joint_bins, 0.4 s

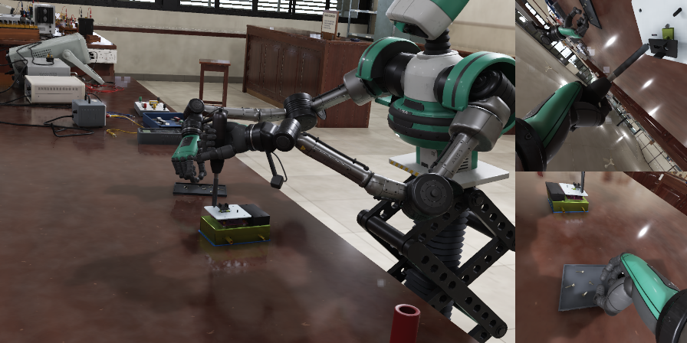R joints 54 37 -26 57 81 -82 -43, 584 -293 21, -27 20 -94, 69 72 -4, 1, tips 18 35 106, 19 59 108, 6 44 74, -10 40 66, -21 39 59. L joints 46 15 -28 88 50 -39 -115, 709 35 198, 99 -8 -11, 10 97 22, 0, tips 35 -62 103, 20 -36 70, 6 -35 70, -9 -30 67, -21 -28 66. Torso joints 207. Base. Camera 1105 1400 540, -37 -89 -26, -93 36 8

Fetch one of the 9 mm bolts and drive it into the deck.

128 128 128 128 128 128 128 4 128 128 128 128 128 128 128 128 128 128 128 128 128 128 128 129 127 127 127 127 128 129 0 128 128 128 128 128 128 128 128 128 128 128 128 128 128 128 128 128 128 128
